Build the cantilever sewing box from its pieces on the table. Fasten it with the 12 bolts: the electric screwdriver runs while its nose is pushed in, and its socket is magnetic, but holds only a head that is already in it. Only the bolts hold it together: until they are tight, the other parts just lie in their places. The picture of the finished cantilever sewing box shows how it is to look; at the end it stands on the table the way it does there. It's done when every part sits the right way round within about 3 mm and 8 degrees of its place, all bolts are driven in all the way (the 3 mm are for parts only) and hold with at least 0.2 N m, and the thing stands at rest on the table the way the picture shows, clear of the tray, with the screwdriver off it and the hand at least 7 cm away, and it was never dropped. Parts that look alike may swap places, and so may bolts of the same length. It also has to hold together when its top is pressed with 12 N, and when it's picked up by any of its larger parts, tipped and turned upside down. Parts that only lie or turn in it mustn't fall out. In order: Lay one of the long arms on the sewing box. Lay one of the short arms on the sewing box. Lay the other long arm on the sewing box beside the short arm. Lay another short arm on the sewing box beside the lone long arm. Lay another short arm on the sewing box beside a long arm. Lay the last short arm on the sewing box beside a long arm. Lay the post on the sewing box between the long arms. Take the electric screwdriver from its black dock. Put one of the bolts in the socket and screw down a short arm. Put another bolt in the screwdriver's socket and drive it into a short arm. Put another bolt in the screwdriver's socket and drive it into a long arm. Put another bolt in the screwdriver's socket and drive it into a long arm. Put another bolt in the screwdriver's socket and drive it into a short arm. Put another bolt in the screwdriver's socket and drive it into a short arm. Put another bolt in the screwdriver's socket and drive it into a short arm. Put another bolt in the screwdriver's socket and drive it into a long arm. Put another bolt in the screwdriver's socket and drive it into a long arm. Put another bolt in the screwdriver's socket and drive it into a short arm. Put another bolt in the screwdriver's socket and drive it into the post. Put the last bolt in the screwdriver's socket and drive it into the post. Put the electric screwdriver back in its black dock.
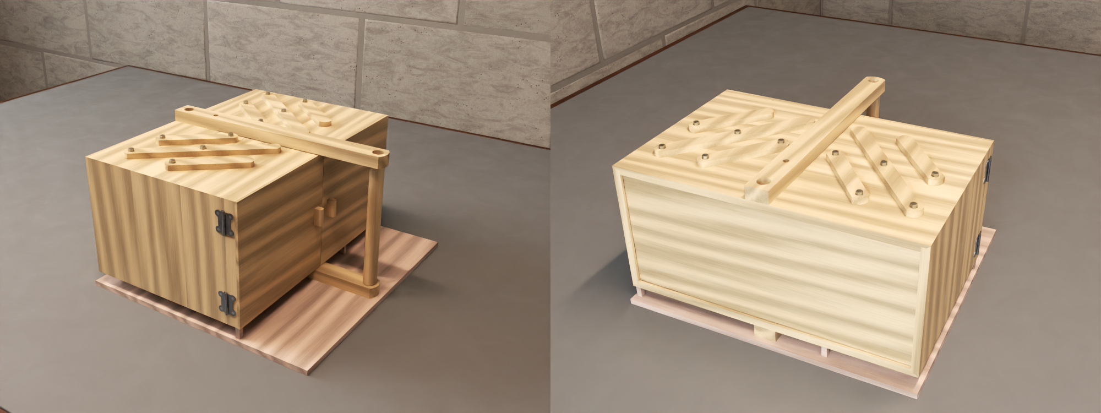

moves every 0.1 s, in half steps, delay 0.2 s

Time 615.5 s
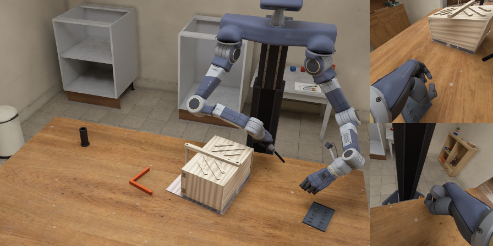C532 R596787652488596524582496557000t535563603i520537568m506536568r491532564l478531561e521738664 L638787576479591537587500549004t517467606i518440608m507457574r490460566l479461560e694739641

hold
Rm500508491l500508486
hold
Rr500510489
hold
hold
hold
hold
hold
Ri502508491r499510488
hold
hold
hold
hold
Ri501507490
hold
hold
Ri500508490m501508491l500508486
hold
hold
hold
Rm500508491r498510488
hold
hold
hold
hold
hold
Rm499508491r499510488
hold
hold
Rr500510488
hold
hold
Rm500508491
Ri501507491
hold
hold
hold
hold
Rm501508491
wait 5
Rm500508491
hold
hold
Rm499508491l500509486
Rr499510488
hold
hold
hold
L502500499497496499500
L504502495497492499500t500501500i499498500
L508506486495484499500
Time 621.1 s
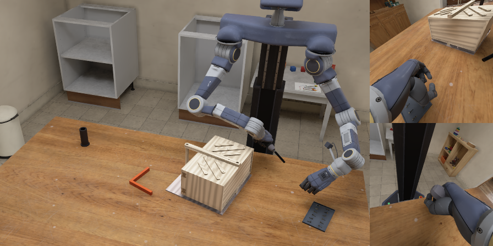C532 R597787652488596524582496557000t535563603i520537569m505536568r491533564l478531561e521738664 L639787576479591536587500550004t517467606i518440608m507457574r490460566l479461560e694739642

L513512479491476496500i500499500
Rm500508491 L517516469487468494500
L522520462483462491500e494514529
L524522458484458488500
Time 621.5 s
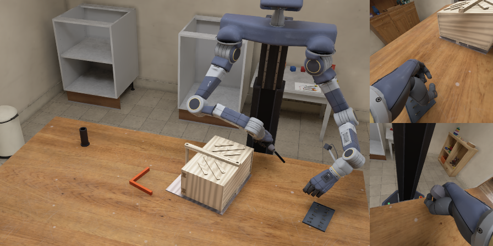C532 R597787652488596524582496557000t535563603i520537569m505536568r491533564l478531561e521738664 L641790570476594526577502564005t517468606i518438608m507457574r490460566l479461560e693742646

L523522459485458490500
L518520467486466492500
Rm501508491 L513514474491474492500
L509508483493482492500
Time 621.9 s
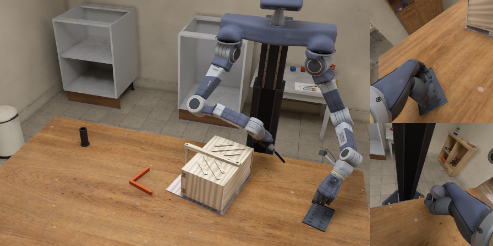C532 R597787652488596524582496557000t535563603i520537569m505536568r491533564l478531561e521738664 L646795561477597510557505582005t517468606i518438608m507457574r490460566l479461560e691744651

L505504493495488496500
L502502499
Ri501507490
hold
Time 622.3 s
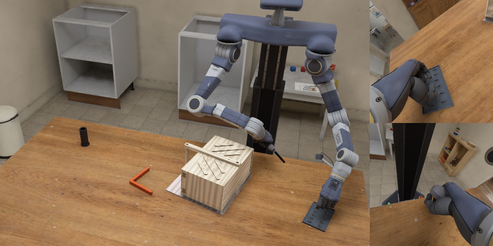C532 R597787652488596524582496557000t535563603i520537568m506536568r491533564l478531561e521738664 L648797557480598504546506588005t517468606i518438608m507457574r490460566l479461560e689746653

Rm500508491
hold
hold
Rm499508492
hold
hold
Rm500508491
hold
hold
hold
Rr498510488
hold
hold
Rr499510488l501509485
hold
hold
Ri501508491
hold
hold
Rr500510488l500508485
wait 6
Rr499510488
Rl500509486
hold
Rm501508490
hold
hold
hold
Rm500508491
Ri500507490
hold
hold
hold
Rm499508491
L499502503t500498499i500502499l500500499
L499510503500502500500t501496498i501504498m500500498r500500498l500500498
L501522502500504500500t501493497i501506497m500500497r500500497l501500497
Ri501508490 L501532502499506498500t500501501i500499501m499500501r500500501l500500501
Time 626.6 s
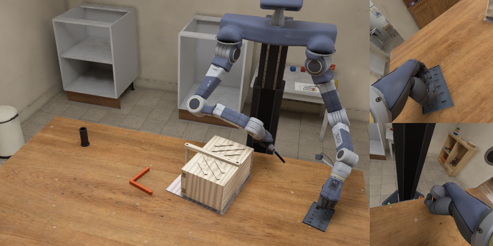C532 R597787652488596524582496557000t535563603i520537568m505536568r491533564l478531561e521738664 L648798557480598504547506588004t517467606i518439607m507457574r490460566l478461559e689746653

Rm500508491 L499536503499506498500r500500502
L499532503i499497502m500500502
L502524503498502501500e501498495
L500516504
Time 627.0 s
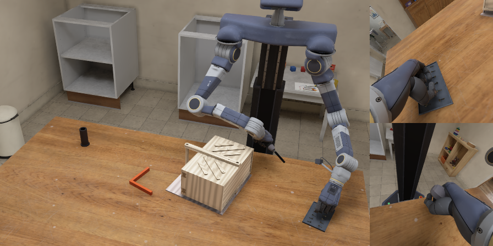C532 R597787652488596524582496557000t535563603i520537568m505536568r491533564l478531561e521738664 L648804557481598505550506586002t518465606i518440607m506457574r490460566l479461559e688746652

L499510503
L498508501
L498506501
hold
